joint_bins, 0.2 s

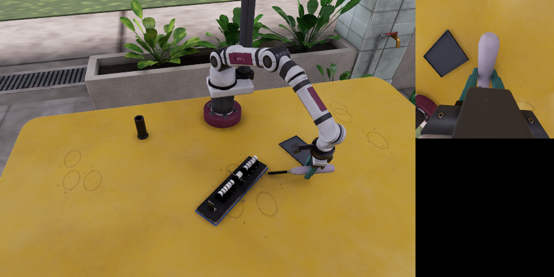R joints -23 61 61 -18 85 -77, 425 214 51, -26 2 -97, 92 -29 -25, 30. Camera 1053 -237 860, -73 11 -68, 18 98 -2

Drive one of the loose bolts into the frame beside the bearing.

129 127 133 130 123 129 0
